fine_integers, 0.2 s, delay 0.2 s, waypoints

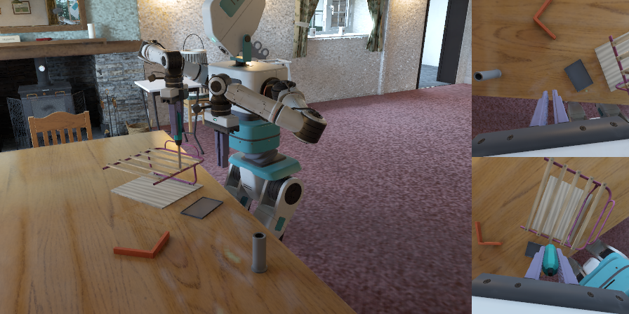R 381 13 1038, 0 0 -100, -84 -54 0, 28. L 371 290 989, 0 0 -100, 0 -100 0, 12. Base. Camera 1086 1335 1477, -56 -76 -35, -80 60 -2
38109,1298,103823,27520,-15121,-19,2807,37127,29027,98855,-31411,-67,-4,1156,0,0,0

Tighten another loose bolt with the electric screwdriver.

38109,1298,103223,27503,-15164,-6,0,37129,29034,98889,-31412,-67,-12,1156,18,0,-1
